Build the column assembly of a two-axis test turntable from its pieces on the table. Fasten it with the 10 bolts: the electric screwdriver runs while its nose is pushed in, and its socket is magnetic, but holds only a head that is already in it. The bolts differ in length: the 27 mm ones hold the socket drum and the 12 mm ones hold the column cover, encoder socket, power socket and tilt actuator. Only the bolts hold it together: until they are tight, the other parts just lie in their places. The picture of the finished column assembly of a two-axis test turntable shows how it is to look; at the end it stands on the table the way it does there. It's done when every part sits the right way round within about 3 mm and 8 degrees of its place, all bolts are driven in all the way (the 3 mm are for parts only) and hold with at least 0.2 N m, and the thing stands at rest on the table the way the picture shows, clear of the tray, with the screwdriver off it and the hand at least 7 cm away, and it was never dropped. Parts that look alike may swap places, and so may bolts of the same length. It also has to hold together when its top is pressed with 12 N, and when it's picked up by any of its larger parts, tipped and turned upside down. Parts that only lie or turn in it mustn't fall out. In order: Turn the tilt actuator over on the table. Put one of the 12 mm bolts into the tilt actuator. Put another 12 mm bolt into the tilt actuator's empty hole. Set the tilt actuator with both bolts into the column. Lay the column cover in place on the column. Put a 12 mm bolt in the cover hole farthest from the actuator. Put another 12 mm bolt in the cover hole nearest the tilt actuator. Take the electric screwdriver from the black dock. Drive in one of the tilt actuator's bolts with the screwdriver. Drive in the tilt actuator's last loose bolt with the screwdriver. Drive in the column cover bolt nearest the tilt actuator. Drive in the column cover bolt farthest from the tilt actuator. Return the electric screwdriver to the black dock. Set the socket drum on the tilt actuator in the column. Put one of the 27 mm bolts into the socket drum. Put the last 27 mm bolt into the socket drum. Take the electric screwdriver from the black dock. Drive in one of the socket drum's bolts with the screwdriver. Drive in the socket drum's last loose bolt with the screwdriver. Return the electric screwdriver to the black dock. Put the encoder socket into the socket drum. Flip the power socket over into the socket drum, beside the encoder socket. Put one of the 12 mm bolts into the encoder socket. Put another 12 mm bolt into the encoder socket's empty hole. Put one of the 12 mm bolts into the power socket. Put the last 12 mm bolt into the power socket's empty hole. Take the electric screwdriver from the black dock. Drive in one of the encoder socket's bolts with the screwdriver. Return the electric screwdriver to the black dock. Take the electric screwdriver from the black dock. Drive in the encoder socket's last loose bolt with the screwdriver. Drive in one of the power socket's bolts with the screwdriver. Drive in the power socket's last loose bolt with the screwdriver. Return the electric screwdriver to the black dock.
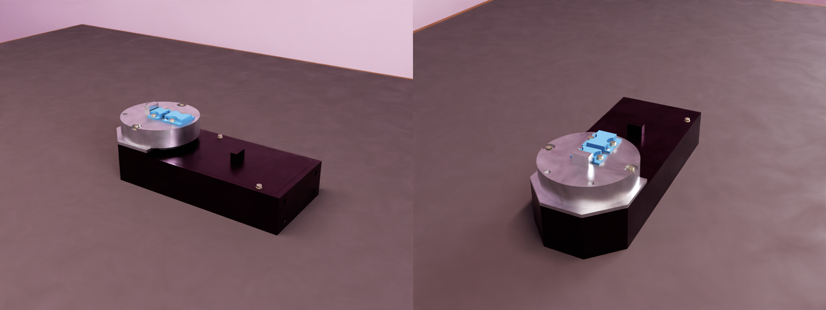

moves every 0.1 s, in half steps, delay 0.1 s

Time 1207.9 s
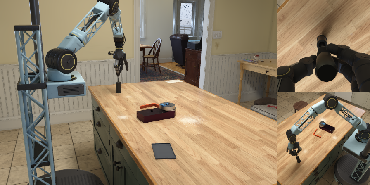C515 R459599796499600505539496592017t500479675i530514677m500519678r470595676e451473692

R502448499
R503464501
R501476502
R500486500m500484494
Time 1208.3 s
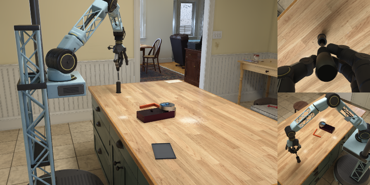C515 R459588796499600505539496592017t500479675i530514677m500519678r470595676e449469689

hold
hold
R499500498
hold
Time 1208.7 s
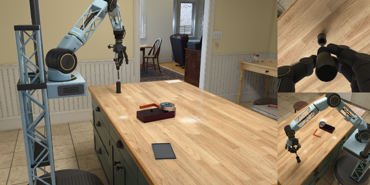C515 R459587796498600505539496592017t500479675i530514677m500519678r470595676e449468688

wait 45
R501498497
R506496491500502500500
R513494483e510496486
R522494467501506502500
